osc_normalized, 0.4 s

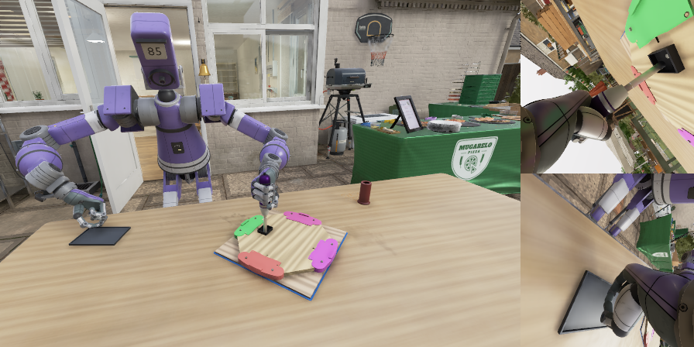R 451 -235 28, 63 29 -72, -67 66 -33, 0, tips 17 40 106, 19 51 107, 7 44 66, -10 42 59. L 649 338 154, 93 35 -7, -35 94 3, 0, tips 35 -64 102, 20 -37 68, 5 -36 67, -9 -33 62. Base. Camera 1214 188 464, -92 17 -36, 19 98 -3

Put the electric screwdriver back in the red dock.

[0.000, 0.000, 0.000, 0.000, 0.000, 0.000, 0.99, 0.000, 0.000, 0.000, 0.000, 0.000, 0.000, 0.000, 0.000, 0.000, 0.000, 0.000, 0.000, 0.000, 0.000, 0.000, 0.000, 0.000, 0.000, 1.00, 0.000, 0.000, 0.000, 0.000, 0.000, 0.000, 0.008, 0.000, -0.006, 0.000, 0.000, 0.000, 0.000, 0.000, 0.000]
